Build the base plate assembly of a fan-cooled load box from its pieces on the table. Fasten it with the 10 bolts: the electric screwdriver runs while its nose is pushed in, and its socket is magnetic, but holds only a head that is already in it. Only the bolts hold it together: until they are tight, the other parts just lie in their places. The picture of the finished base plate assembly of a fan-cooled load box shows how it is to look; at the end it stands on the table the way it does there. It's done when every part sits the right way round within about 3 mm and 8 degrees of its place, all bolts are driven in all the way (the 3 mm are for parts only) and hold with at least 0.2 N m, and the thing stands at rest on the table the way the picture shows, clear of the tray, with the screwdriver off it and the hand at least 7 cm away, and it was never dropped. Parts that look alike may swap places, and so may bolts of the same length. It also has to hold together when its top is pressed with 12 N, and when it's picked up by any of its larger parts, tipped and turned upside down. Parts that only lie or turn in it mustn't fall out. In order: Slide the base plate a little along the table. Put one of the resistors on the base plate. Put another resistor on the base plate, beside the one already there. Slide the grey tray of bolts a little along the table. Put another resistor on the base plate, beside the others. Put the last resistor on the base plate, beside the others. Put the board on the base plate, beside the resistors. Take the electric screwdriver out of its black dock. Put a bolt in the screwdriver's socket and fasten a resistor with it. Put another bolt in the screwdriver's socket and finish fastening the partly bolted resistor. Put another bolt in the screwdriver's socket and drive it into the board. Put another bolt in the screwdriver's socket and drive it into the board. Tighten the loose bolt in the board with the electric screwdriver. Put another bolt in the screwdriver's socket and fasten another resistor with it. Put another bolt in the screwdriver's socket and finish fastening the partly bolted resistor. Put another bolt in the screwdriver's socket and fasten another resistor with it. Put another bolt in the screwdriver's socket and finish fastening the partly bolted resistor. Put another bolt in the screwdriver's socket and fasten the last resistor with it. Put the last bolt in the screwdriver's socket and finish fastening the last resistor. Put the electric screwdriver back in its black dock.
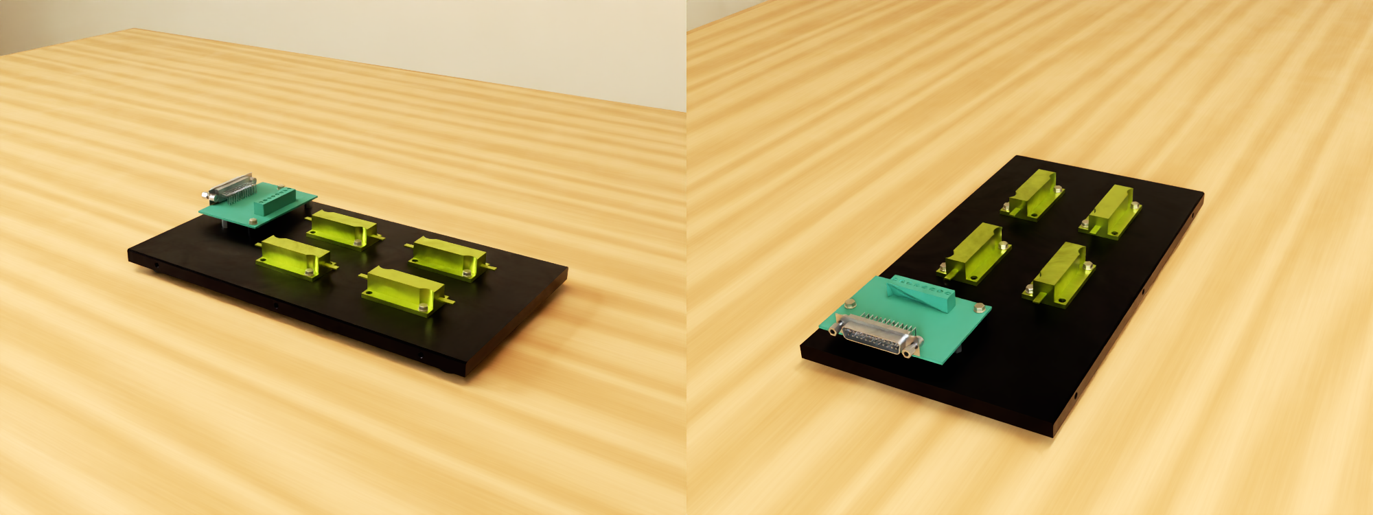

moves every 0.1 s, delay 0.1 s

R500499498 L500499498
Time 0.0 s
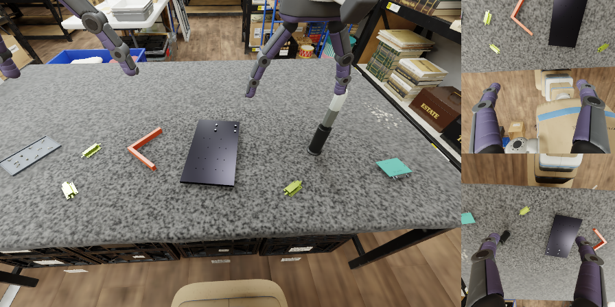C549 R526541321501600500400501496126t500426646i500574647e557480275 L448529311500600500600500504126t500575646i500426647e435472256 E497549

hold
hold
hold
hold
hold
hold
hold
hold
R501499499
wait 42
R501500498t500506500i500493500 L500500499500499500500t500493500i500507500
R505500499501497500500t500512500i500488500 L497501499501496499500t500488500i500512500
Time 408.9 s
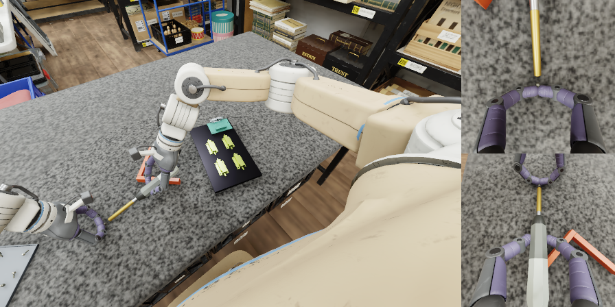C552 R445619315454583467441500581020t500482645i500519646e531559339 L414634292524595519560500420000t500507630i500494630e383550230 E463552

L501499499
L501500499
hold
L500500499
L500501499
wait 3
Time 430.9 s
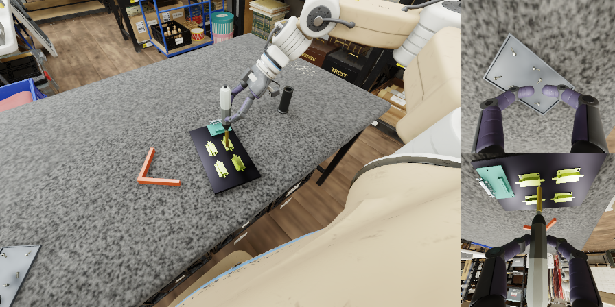C552 R499592356438576483525498403020t500482645i500519646e589535338 L369630260500600501570501428011t500515630i500486631e372537210 E463552

hold
hold
hold
hold
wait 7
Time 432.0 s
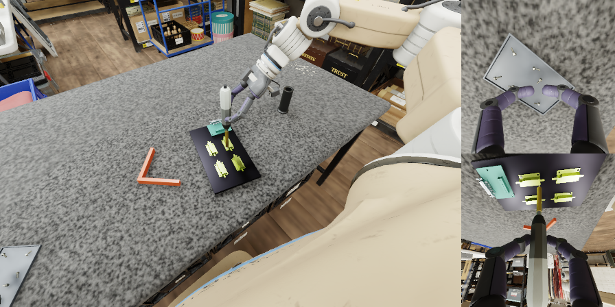C552 R499592356438576483525498403020t500482645i500519646e589535338 L369630260500600501570501428011t500515630i500486631e372537210 E463552

hold
hold
hold
hold
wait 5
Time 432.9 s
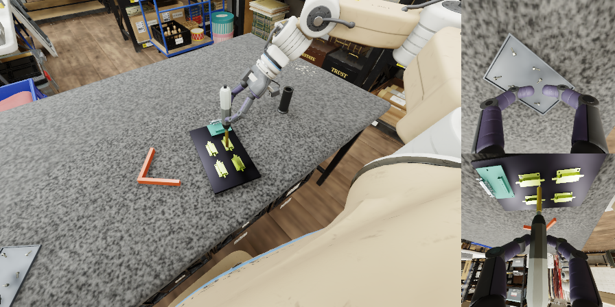C552 R499592356438576483525498403020t500482645i500519646e589535338 L369630260500600501570501428011t500515630i500486631e372537210 E463552

hold
hold
hold
hold
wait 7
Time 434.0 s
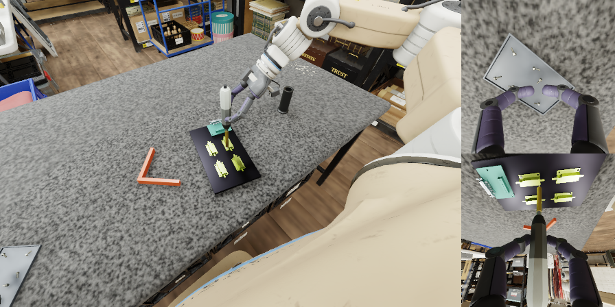C552 R499592356438576483524498403020t500482645i500519646e589535338 L369630260500600501570501428011t500515630i500486631e372537210 E463552

hold
hold
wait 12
R500498500
R499498501
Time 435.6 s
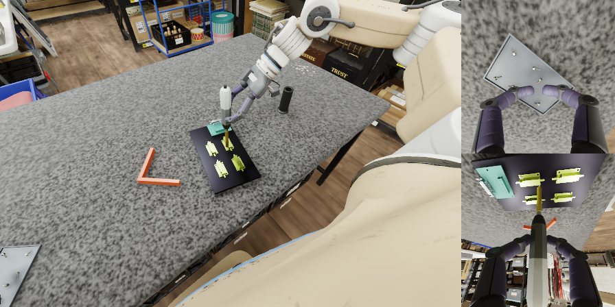C552 R499592356438576483524498403020t500482645i500519646e589535338 L369630260500600501570501428011t500515630i500486631e372537210 E463552

hold
hold
R501499499
R501500499
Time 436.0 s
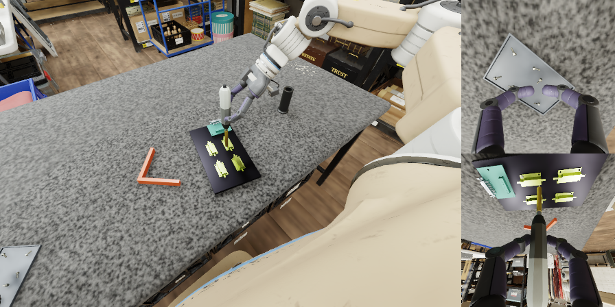C552 R498592357438576483525498403020t500482645i500519646e588535339 L369630260500600501570501428011t500515630i500486631e372537210 E463552

R501501499
R501501499
R501501499
R500500499
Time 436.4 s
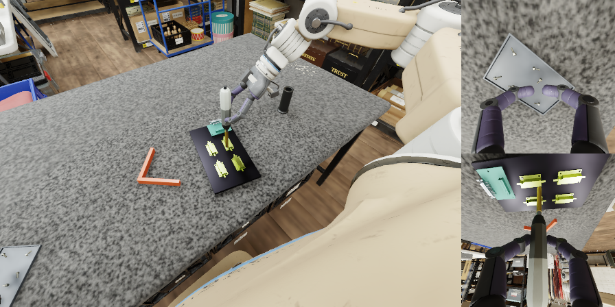C552 R498593357438576483525498403020t500482645i500519646e588535339 L369630260500600501570501428011t500515630i500486631e372537210 E463552

R500500499
R501501499
R501501498
R500500498
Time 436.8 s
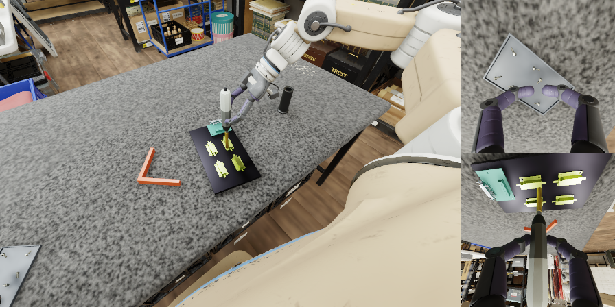C552 R499594357438576483524498403020t500482645i500519646e588536339 L369630260500600501570501428011t500515630i500486631e372537210 E463552

R500501499
R500501499
R500500499
R501498499
hold
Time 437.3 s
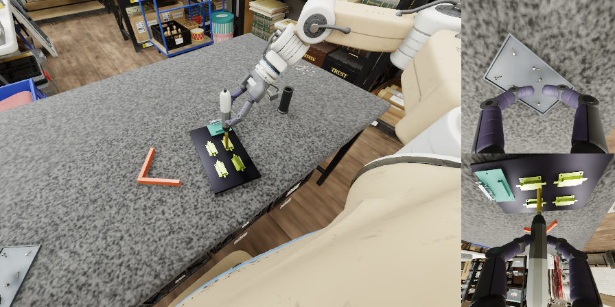C552 R498595357437576483525498403020t500482645i500519646e588536339 L369630260500600501570501428011t500515630i500486631e372538210 E463552

R500498499
hold
R500498498
hold
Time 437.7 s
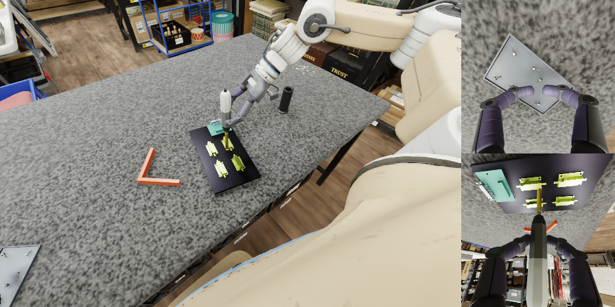C552 R498595357438576483524498403020t500482645i500519646e588536339 L369630260500600501570501428011t500515630i500486631e372538210 E463552

hold
hold
hold
hold
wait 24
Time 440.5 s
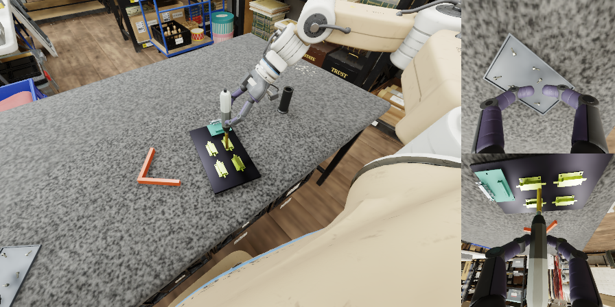C552 R498595357438576483524498403020t500482645i500519646e588536339 L369630260500600501570501428011t500515630i500486631e372537210 E463552

hold
hold
hold
hold
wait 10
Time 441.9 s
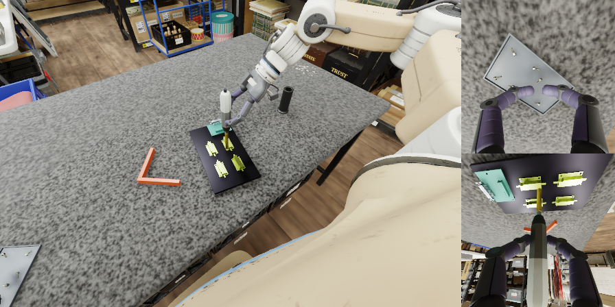C552 R498595357438576483524498403020t500482645i500519646e588536339 L369630260500600501570501428011t500515630i500486631e372537210 E463552

hold
hold
hold
hold
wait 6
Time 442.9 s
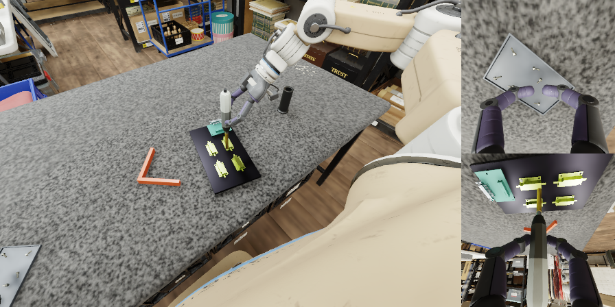C552 R498595357438576483524498403020t500482645i500519646e588536339 L369630260500600501570501428011t500515630i500486631e372537210 E463552

R500501499
R500502499
R501503498
R501503498
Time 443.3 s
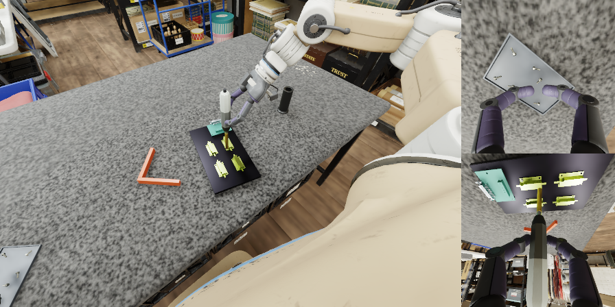C552 R498595357437576483525499403020t500482645i500519646e588536339 L369630260500600501570501428011t500515630i500486631e372538210 E463552

R501503499
hold
R501503498
hold
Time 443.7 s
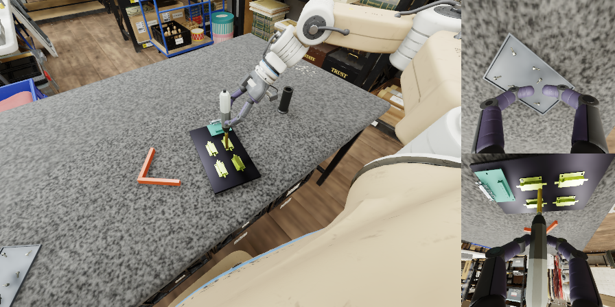C552 R498596358437576483525499403020t500482645i500519646e588536339 L369630260500600501570501428011t500515630i500486631e372538210 E463552

R502503498
hold
R501503498
hold
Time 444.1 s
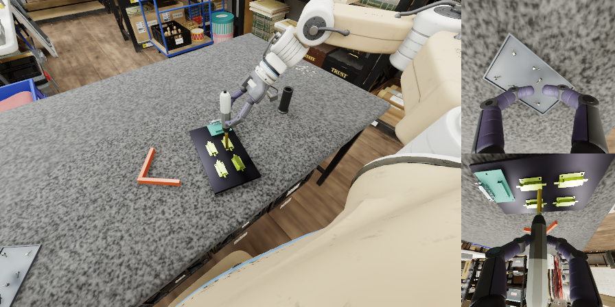C552 R498596358437576483525499403020t500482645i500519646e588536339 L369630260500600501570501428011t500515630i500486631e372538210 E463552

R501503498
hold
hold
R502503499
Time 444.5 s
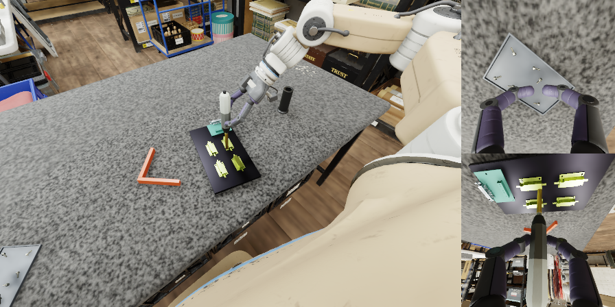C552 R498596358437576483525499403020t500482645i500519646e588537339 L369630260500600501570501428011t500515630i500486631e372538210 E463552

hold
R501503498
R501503498
R501504498
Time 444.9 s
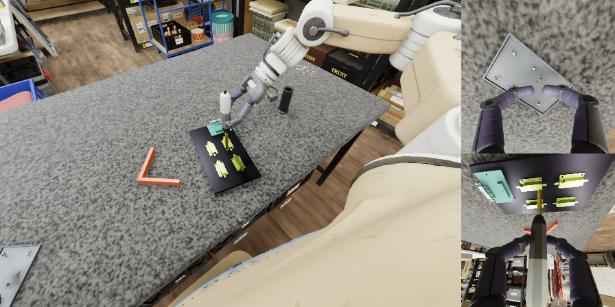C552 R498596358437576483525499403020t500482645i500519646e588537339 L369630260500600501570501428011t500515630i500486631e372538210 E463552

hold
hold
hold
hold
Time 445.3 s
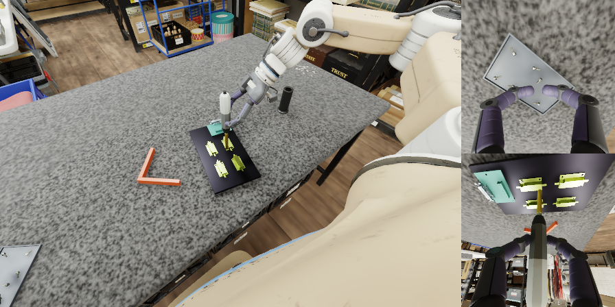C552 R498597358437576483525499403020t500482645i500519646e588537339 L369630260500600501570501428011t500515630i500486631e372538210 E463552

hold
hold
hold
hold
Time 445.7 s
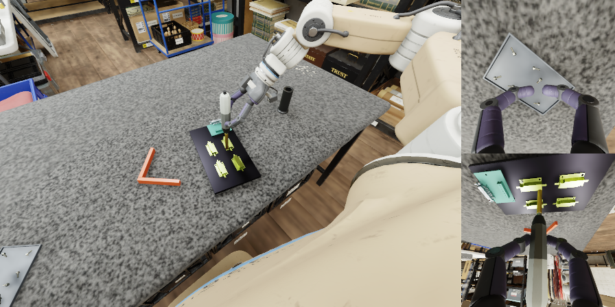C552 R498597358437576483525499403020t500482645i500519646e588537339 L369630260500600501570501428011t500515630i500486631e372538210 E463552

R501503498
hold
R501504498
hold
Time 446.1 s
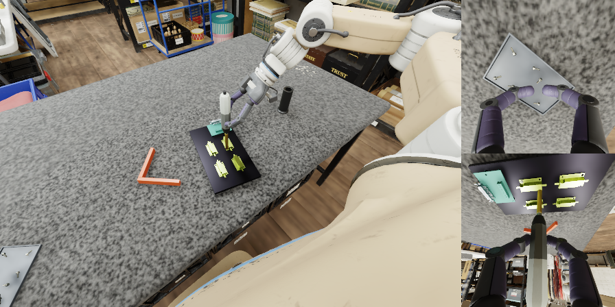C552 R498597358437576483525499403020t500482645i500519646e588537339 L369630260500600501570501428011t500515630i500486631e372538210 E463552

hold
hold
hold
hold
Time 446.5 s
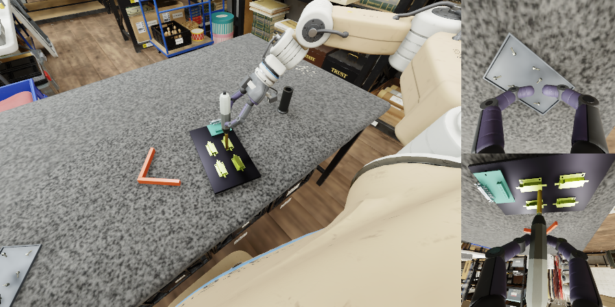C552 R498597358437576483525499403020t500482645i500519646e588537339 L369630260500600501570501428011t500515630i500486631e372538210 E463552

hold
hold
hold
hold
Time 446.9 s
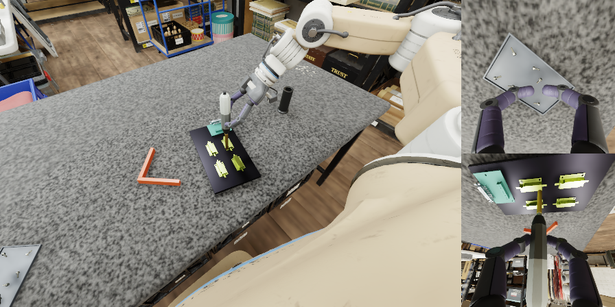C552 R498597358437576483525499403020t500482645i500519646e588537339 L369630260500600501570501428011t500515630i500486631e372538210 E463552

Rt500534481i500456472
R501504498i500456471
hold
R502503498
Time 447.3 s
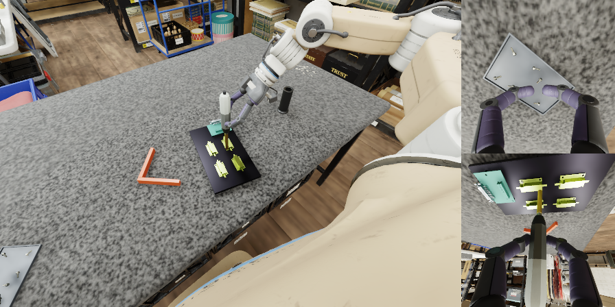C552 R498597358437576483525499403020t500482646i500518645e588537339 L369630260500600501570501428011t500515630i500486631e372538210 E463552

hold
hold
hold
hold
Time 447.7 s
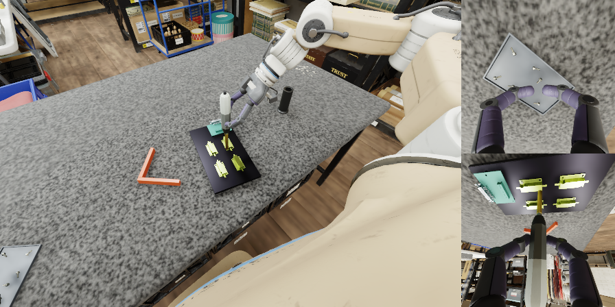C552 R498597358437576483525499403020t500482646i500518645e588537339 L369630260500600501570501428011t500515630i500486631e372538210 E463552

hold
L501500499
R501501498 L500503499
R501498499 L500506499500501500500
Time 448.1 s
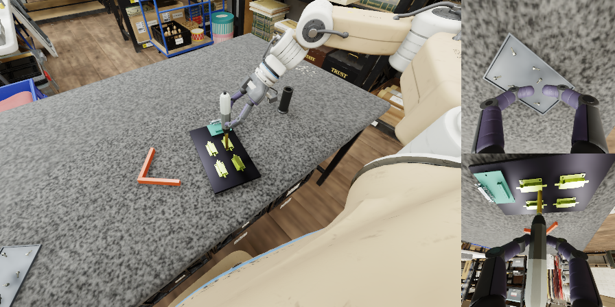C552 R498597358437576483525499403020t500482646i500518645e588537339 L369630260500600501570501428011t500515630i500486631e372538210 E463552

R501494499 L500508499
R501491499 L501507499500501500500
R500488499 L501505499
R499485498 L501502498
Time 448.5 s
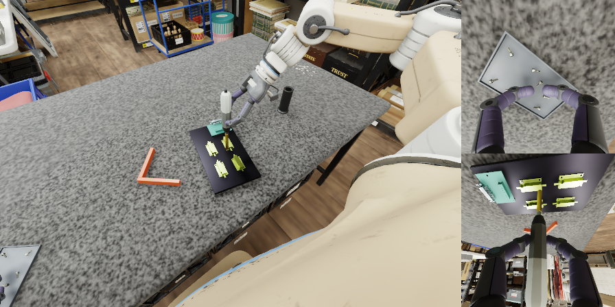C552 R499596358438576483524498403020t500482646i500518645e588536339 L369634260500600501569500428011t500515630i500486631e373539210 E463552

R500487497 L501501498
R500491498
Rt500534481
hold
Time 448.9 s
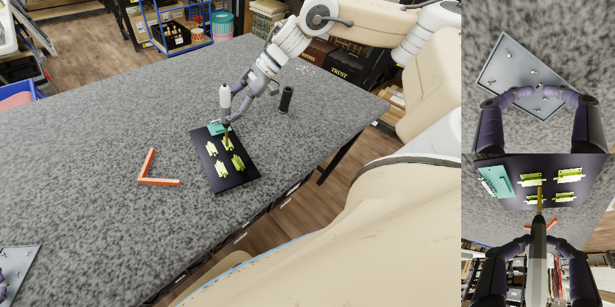C552 R498591357438576483524499403020t500482646i500518645e588535339 L369635260500600501569501427011t500515630i500486631e373540210 E463552

hold
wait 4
L500501499
L500502499
L500503499
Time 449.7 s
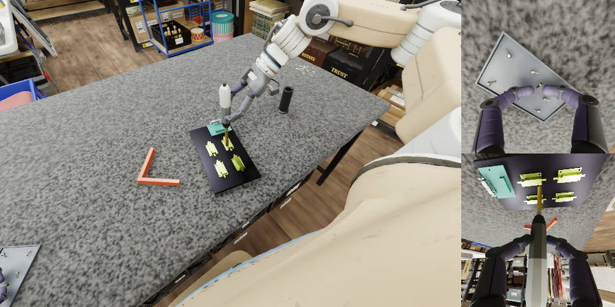C552 R498591357438576483524498403020t500482646i500518645e588535339 L369635260500600501569501427011t500515630i500486631e373540211 E463552

L501503499
L501503499
L500498499
L500498499
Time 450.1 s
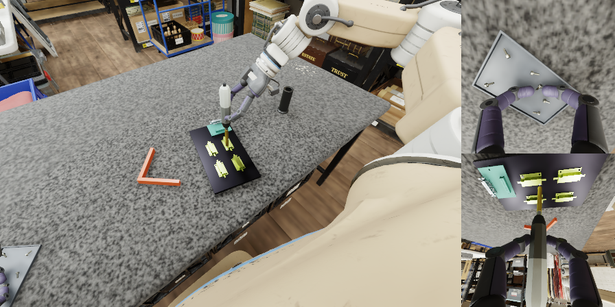C552 R498591357438576483524498403020t500482646i500518645e588535339 L369636260500600501569500427011t500514630i500487630e373541211 E463552

hold
hold
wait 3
Lt500495500i500505500
hold
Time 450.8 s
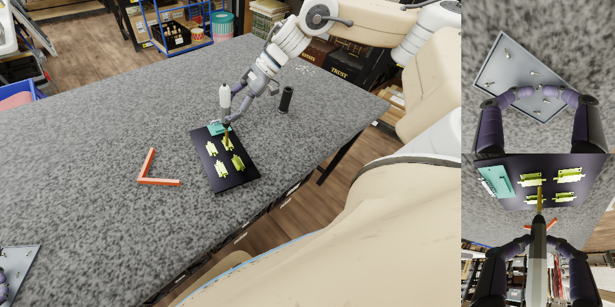C552 R498591357438576483525498403020t500482646i500518645e588535339 L369636260500600501569500427011t500514630i500486630e373541211 E463552

Lt500495500i500505500
Lt500496500i500505500
Lt500497500i500505500
L500500499t500496500
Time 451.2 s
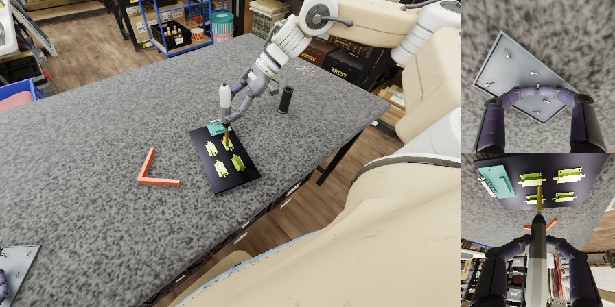C552 R498591357438576483524498403020t500482646i500518645e588535339 L369636260500600501569500427000t500508630i500492631e373541211 E463552

Ri500456471 Lt500498498i500504497
Li500506496
Lt500496497i500508495
Lt500495497
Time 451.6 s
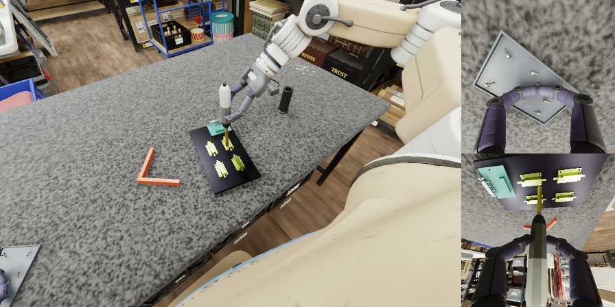C552 R498591357438576483524498403020t500482646i500518645e588535339 L369636260500600501569501427000t500507630i500494631e373541211 E463552

Lt500494497i500509495
Li500510495
Lt500493496i500511494
Li500511493
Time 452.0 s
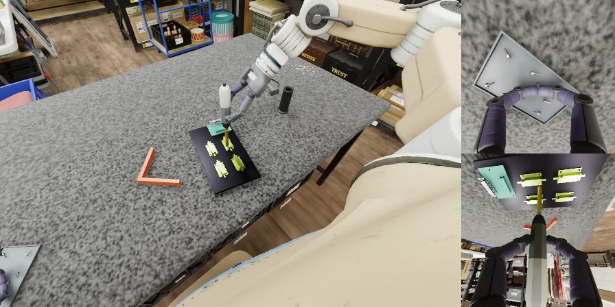C552 R498591357438576483525498403020t500482646i500518645e588535339 L369636260500600501569501427000t500507630i500494631e373541211 E463552

Lt500492495i500512492
Li500513492
Rt500534480 L501498499t500492495
L500494499i500514491
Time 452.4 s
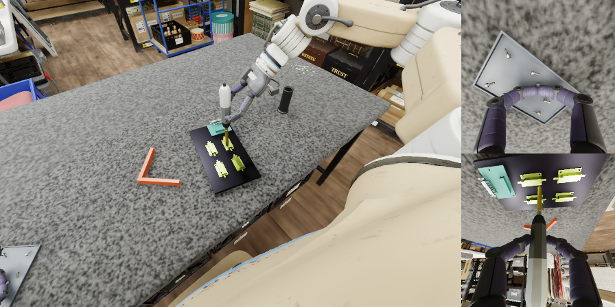C552 R498591357438576483524498403020t500482646i500518645e588535339 L369636260500600501569501427000t500507630i500494631e373541211 E463552

L500489499t500491494
Rt500534481 L501485498
L501486498
L500489499i500514490
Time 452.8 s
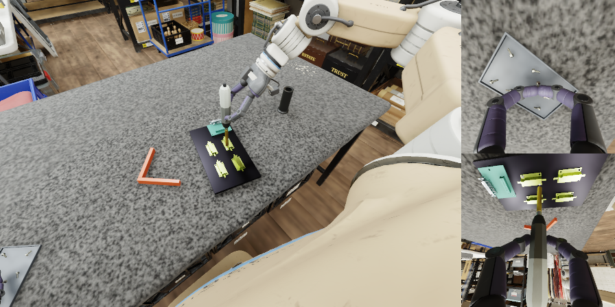C552 R498591357438576483525498403020t500482646i500518645e588535339 L370632260500600501569501427000t500507630i500494631e373539210 E463552

L500493499
hold
hold
hold
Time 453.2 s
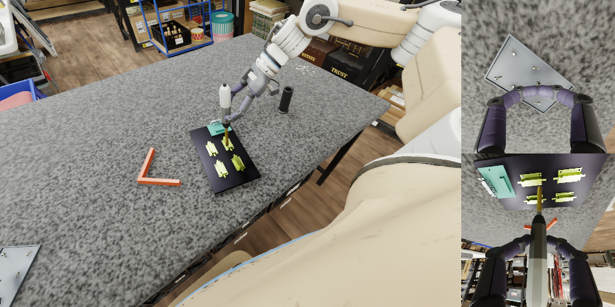C552 R498591357438576483525498403020t500482646i500518645e588535339 L369630260500600501569500427000t500507630i500494631e372538209 E463552

hold
hold
Lt500492495
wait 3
R497496499499502499500 L503498500
R493494499496505498500 L506497502501501499500
R486492498493511497500 L512497507502501498500
R480491497489517495500 L518497513503501497500
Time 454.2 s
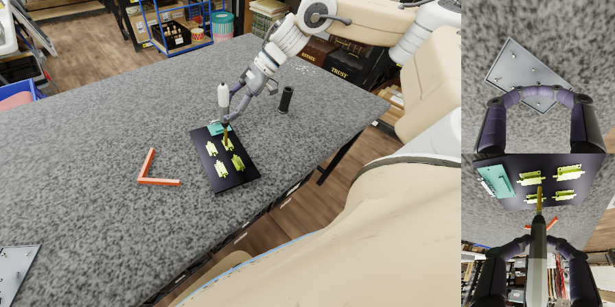C552 R497590357438577483521495402020t500482646i500518645e586534339 L371629260501600501568500427000t500507630i500494631e372538210 E463552

R472493497485523492500 L527498520504502496500
R465495497481529490500i500456472 L536500526504503495500
R462499495478533489500 L542502530505504494500e508505522
R463504494476535488500e455499509 L545502532506504493500
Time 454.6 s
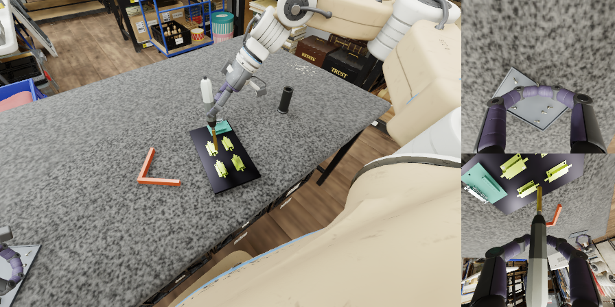C552 R485588357442580486488474404020t500482646i500518646e576533344 L382629269506600506566500425000t500507630i500494631e374539215 E463552

R468508492476536488500i500455471 L545502531506503493500e510509522
R471510490476537488500e459504504 L544501531506503493500
R475512487476537489500 L539502528506503493500
R479518483476536488500 L533508523505503494500
